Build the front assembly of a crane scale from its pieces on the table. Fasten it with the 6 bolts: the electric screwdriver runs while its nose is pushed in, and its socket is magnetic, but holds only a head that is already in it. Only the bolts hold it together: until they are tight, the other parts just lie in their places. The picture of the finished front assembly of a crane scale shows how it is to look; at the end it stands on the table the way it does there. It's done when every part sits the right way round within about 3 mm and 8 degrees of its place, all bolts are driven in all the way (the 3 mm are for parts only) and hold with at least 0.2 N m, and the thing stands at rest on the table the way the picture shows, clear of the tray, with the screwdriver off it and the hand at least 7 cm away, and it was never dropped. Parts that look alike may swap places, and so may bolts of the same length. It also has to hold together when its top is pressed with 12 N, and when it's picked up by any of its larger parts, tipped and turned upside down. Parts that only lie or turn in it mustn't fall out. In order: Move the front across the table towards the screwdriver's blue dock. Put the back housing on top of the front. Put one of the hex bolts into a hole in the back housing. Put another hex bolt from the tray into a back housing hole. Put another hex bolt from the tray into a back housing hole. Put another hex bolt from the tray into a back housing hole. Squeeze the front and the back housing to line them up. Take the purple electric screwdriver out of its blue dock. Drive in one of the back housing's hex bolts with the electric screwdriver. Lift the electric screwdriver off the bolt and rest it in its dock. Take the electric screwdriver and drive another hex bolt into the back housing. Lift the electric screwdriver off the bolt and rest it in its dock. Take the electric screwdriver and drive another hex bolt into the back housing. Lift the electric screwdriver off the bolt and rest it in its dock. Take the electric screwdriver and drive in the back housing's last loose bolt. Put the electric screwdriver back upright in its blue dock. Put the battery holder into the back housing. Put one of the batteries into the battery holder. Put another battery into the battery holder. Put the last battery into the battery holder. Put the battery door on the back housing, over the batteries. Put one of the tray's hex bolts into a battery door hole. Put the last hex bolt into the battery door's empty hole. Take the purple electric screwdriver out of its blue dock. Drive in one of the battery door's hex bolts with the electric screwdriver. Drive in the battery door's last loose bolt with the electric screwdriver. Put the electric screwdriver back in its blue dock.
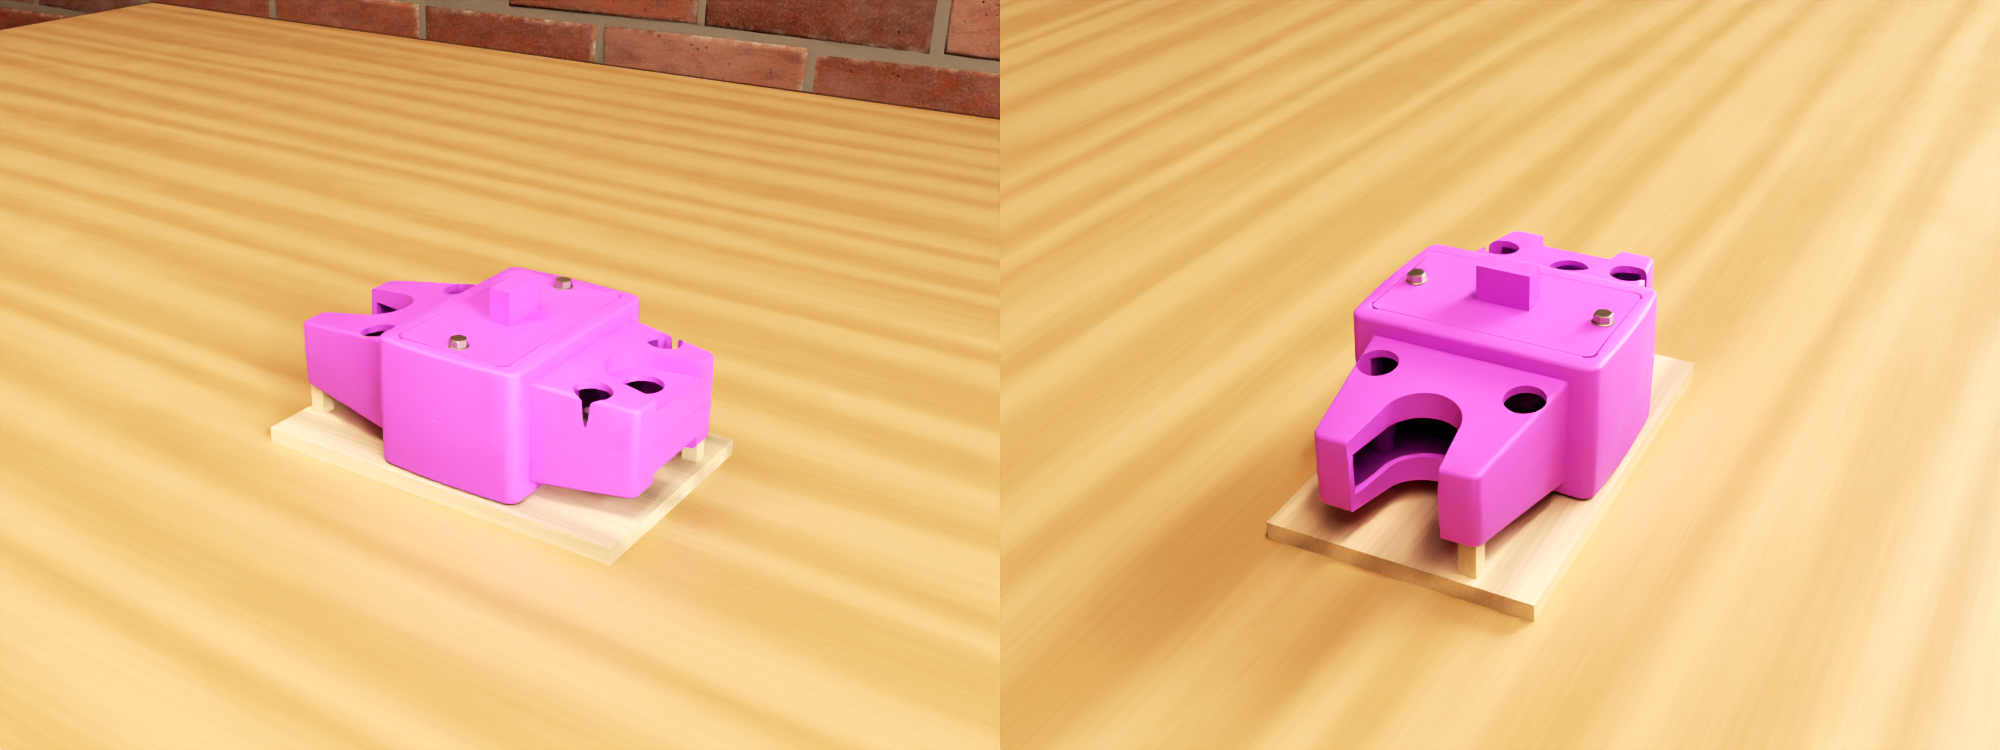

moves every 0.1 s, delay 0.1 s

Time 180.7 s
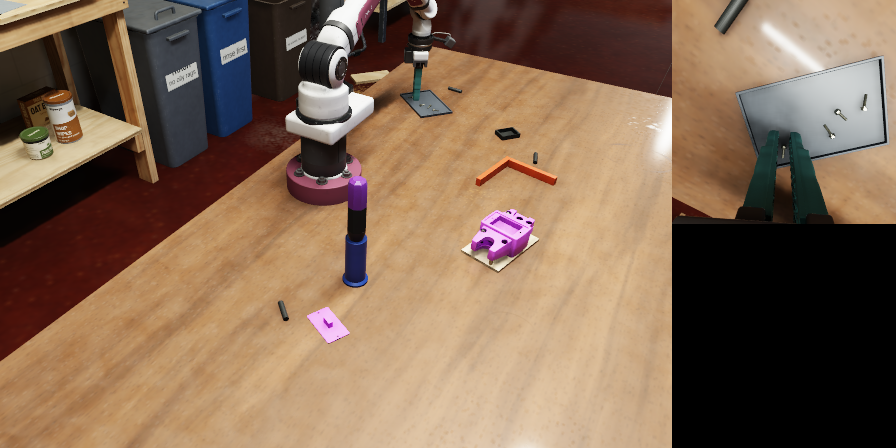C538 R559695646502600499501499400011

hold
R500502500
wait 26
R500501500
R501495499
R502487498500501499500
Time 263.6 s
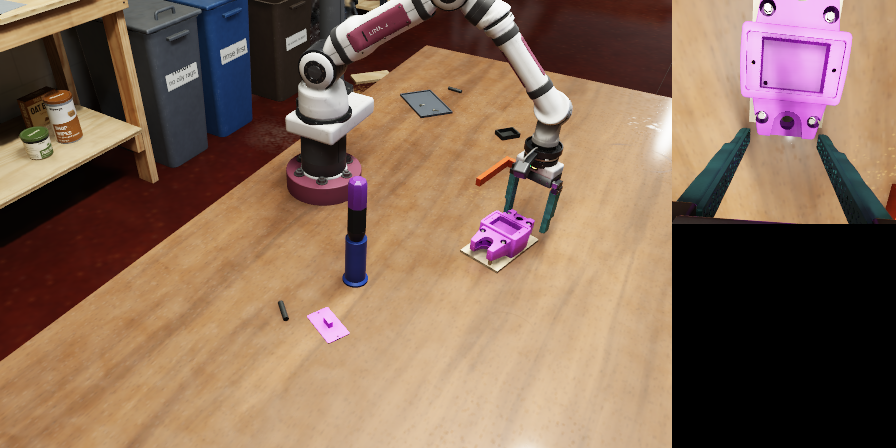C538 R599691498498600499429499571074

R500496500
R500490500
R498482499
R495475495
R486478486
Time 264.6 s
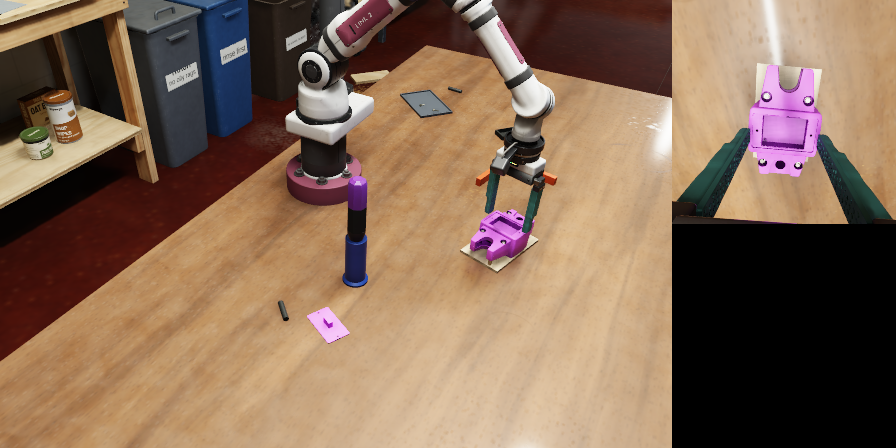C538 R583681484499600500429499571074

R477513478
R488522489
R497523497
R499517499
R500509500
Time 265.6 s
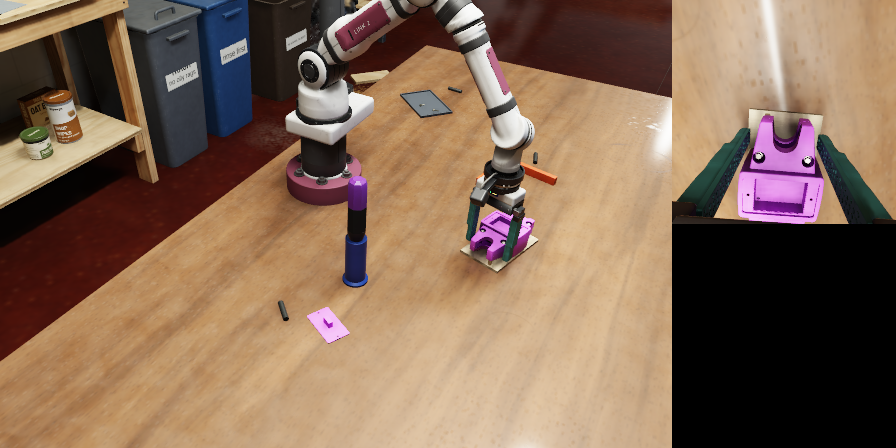C538 R575691477498600500429499571072

hold
R500500499500500500513
hold
hold
hold
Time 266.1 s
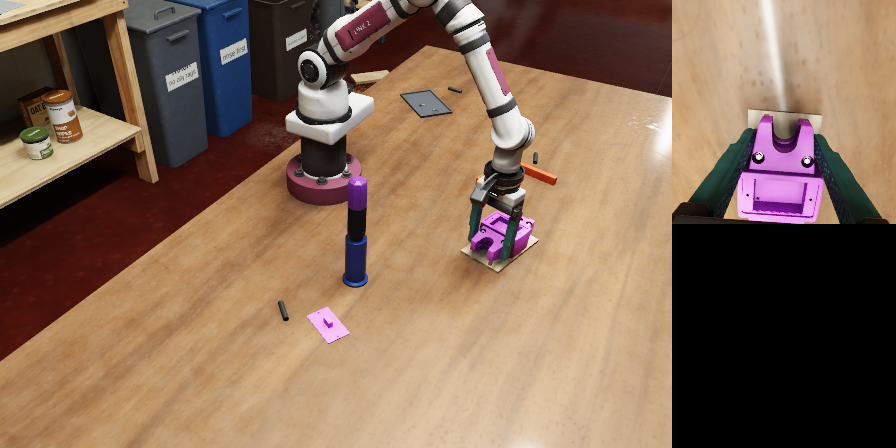C538 R575691476498600500429499571071

hold
R500495501
R500489501
R503481503
R508475507
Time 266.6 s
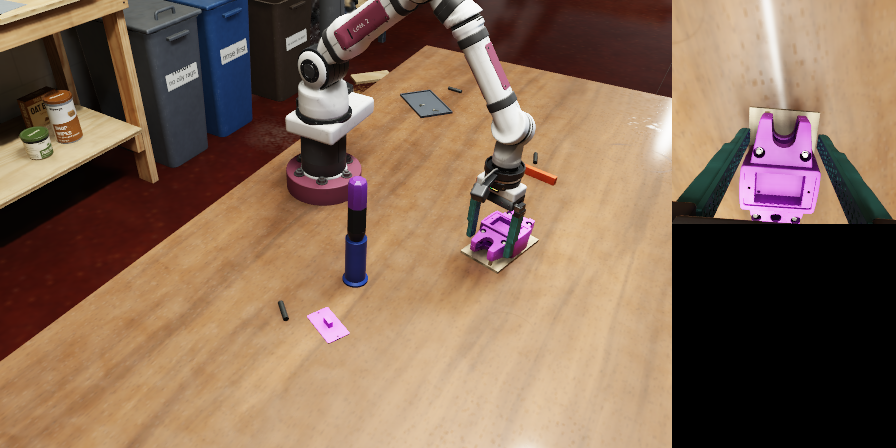C538 R575688477498600500429499571074

R518479516
R530490527
R535500533
R535504533
R526511525
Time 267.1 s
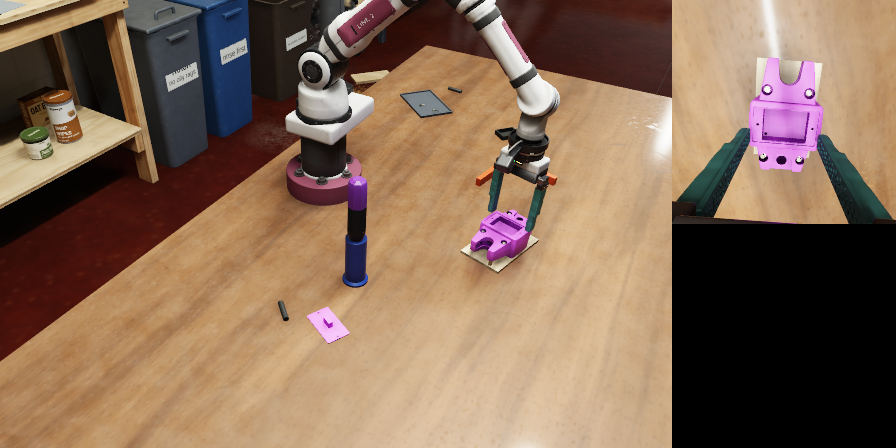C538 R589681488497600499430499571074

R514521513
R505524505
R501519502
R500511501500500499500
hold
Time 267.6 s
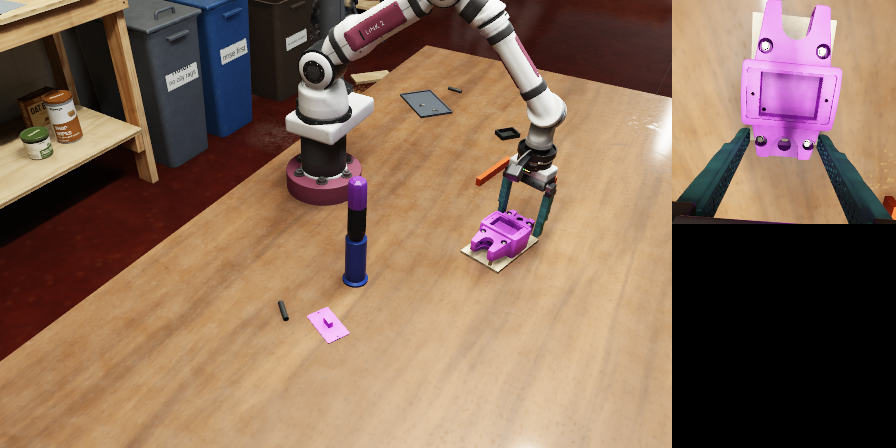C538 R594691494497600500429498571074

hold
R500500499500500500480
hold
hold
hold
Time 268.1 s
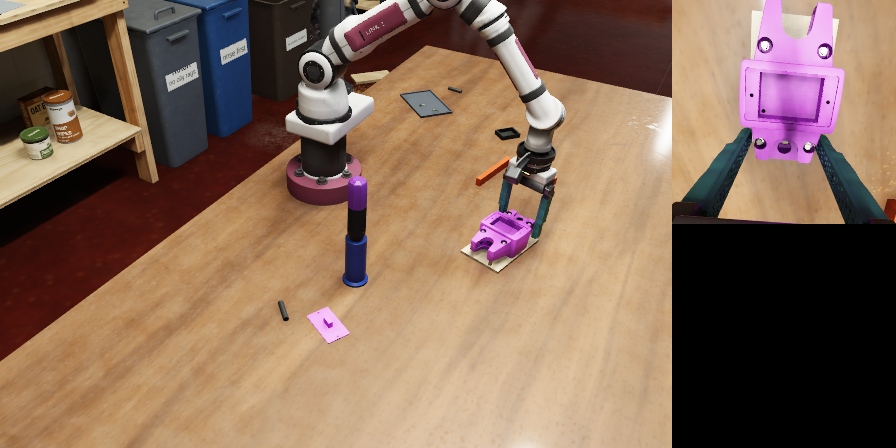C538 R594691494498600500429499571063

hold
hold
R500500500500500500513
hold
hold
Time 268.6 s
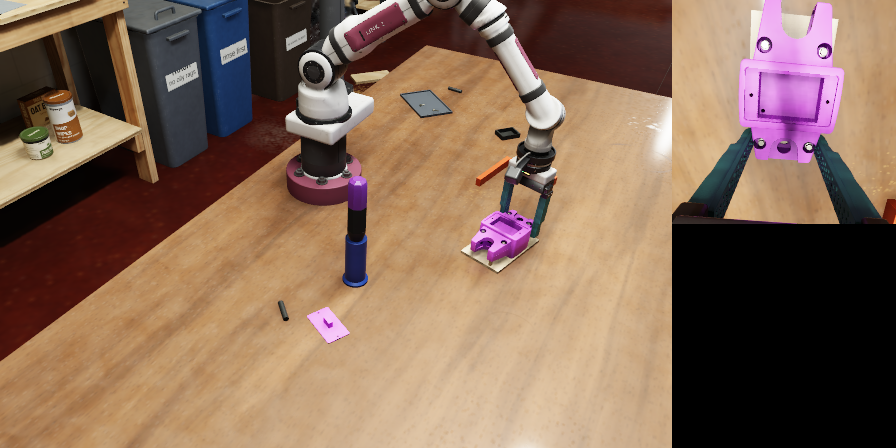C538 R594691494498600500429499571070

hold
hold
hold
hold
hold
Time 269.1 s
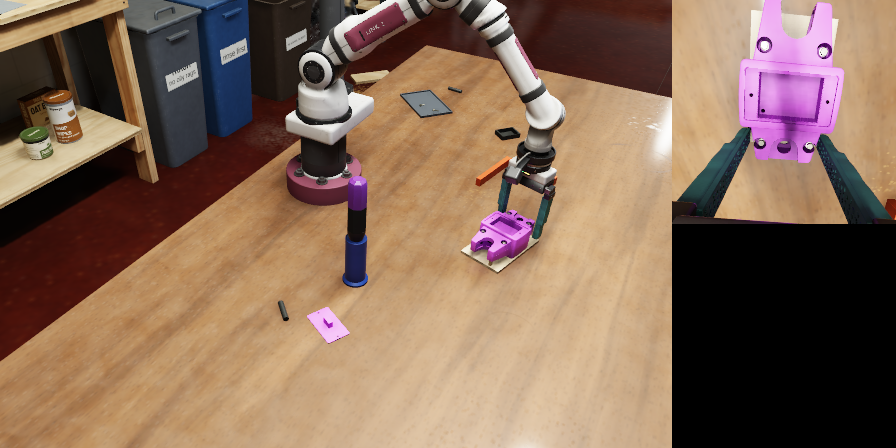C538 R594691494498600500429499571074

hold
hold
hold
hold
hold
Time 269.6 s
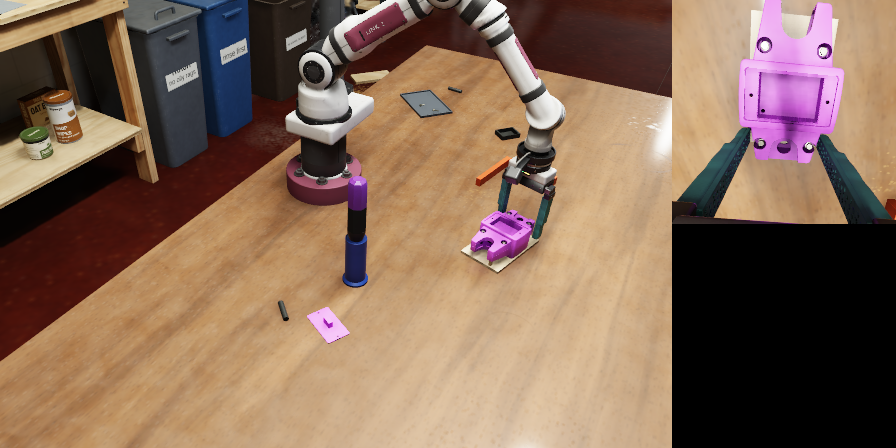C538 R594691494498600500429499571074

hold
hold
hold
hold
hold
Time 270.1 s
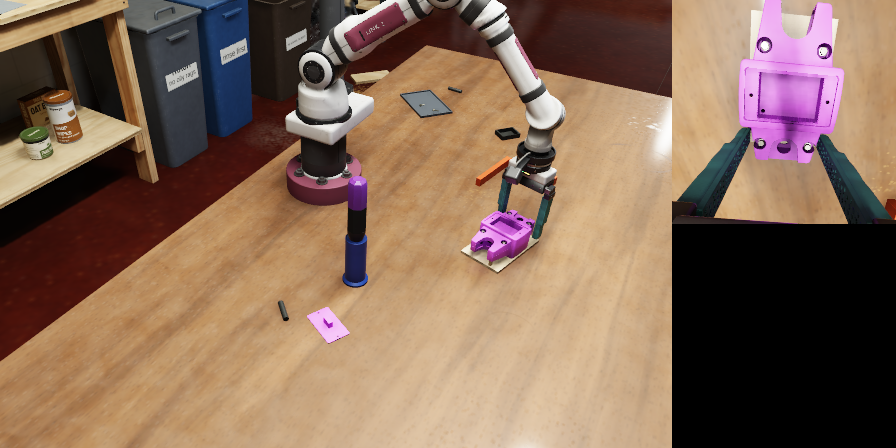C538 R594691494498600500429499571074

hold
hold
hold
hold
hold
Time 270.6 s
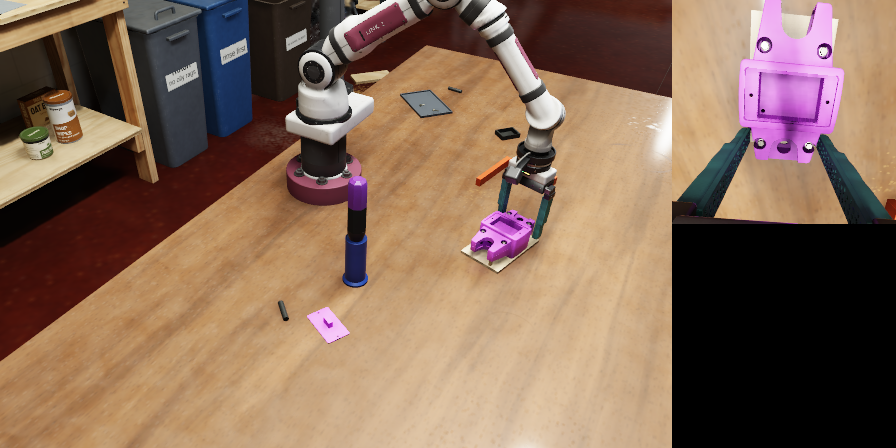C538 R594691494498600500429499571074

hold
hold
hold
hold
hold
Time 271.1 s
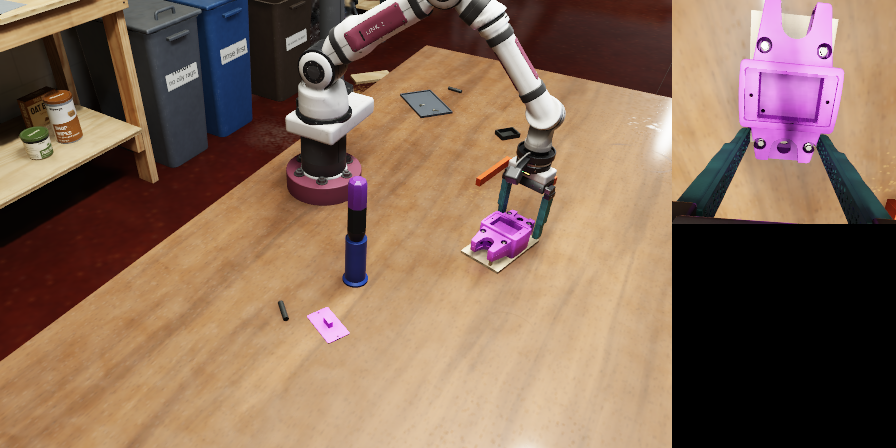C538 R594691494498600500429499571074

hold
hold
hold
hold
hold
